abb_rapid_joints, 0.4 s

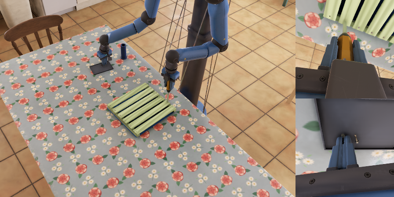R joints 22 3 69 -9 -68 68, 404 -385 18, 1 -18 -98, 100 7 0, 2. L joints -9 -25 125 0 -100 24, 280 185 181, 0 0 -100, 26 -97 0, 29. Torso joints 826. Base. Camera 1132 1090 1414, -41 -54 -74, -81 59 2
T_ROB_R: MoveAbsJ [22.1,3.2,69.1,-9.4,-68.2,67.5], vmax, fine, tool0;
T_ROB_R: g_MoveTo 1.8;
T_ROB_L: MoveAbsJ [-8.8,-24.6,124.8,-0.2,-100.0,23.9], vmax, fine, tool0;
T_ROB_L: g_MoveTo 28.6;
Set_torso [825.8];
Set_base [0.0,0.0,0.0];

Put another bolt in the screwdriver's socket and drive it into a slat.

T_ROB_R: MoveAbsJ [21.5,3.2,68.7,-9.4,-68.0,68.2], vmax, fine, tool0;
T_ROB_R: g_MoveTo 9.8;
T_ROB_L: MoveAbsJ [-8.8,-24.5,123.9,0.0,-99.4,23.8], vmax, fine, tool0;
T_ROB_L: g_MoveTo 0.3;
Set_base [-0.1,0.0,0.0];
